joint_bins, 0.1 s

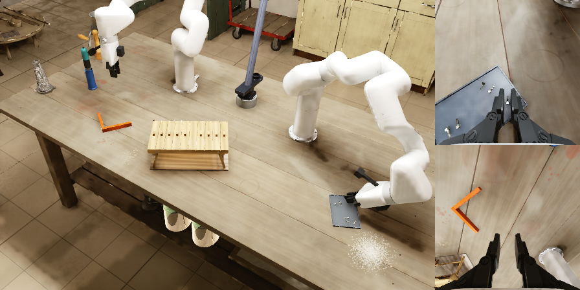R joints -23 -23 -3 144 -1 59 42, 371 -480 200, 0 0 -100, -92 -39 0, 24. L joints -51 43 -10 94 22 89 -168, 332 653 32, -11 -71 -69, -99 14 1, 10. Camera 1419 793 1126, -63 -42 -65, -56 83 0

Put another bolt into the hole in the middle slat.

128 128 128 128 128 128 128 70 128 128 128 128 128 128 128 1
